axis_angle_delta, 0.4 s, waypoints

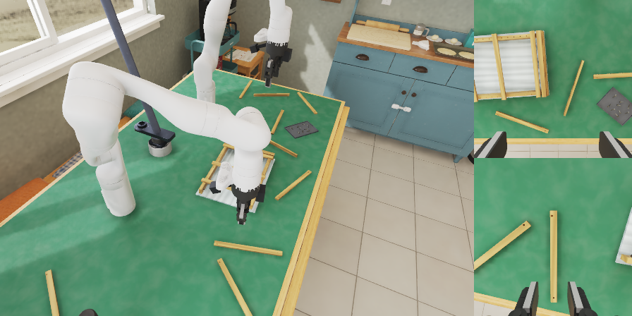R 519 -302 193, 0 0 -100, -26 97 0, 30. L 420 188 375, 0 0 -100, 0 100 0, 85. Camera 678 -801 889, -26 69 -67, 92 40 5

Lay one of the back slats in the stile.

right position: 2.8 0.9 -14.2; rotation: 0.00 1.00 0.02 0.5
left position: 0.0 0.0 0.0
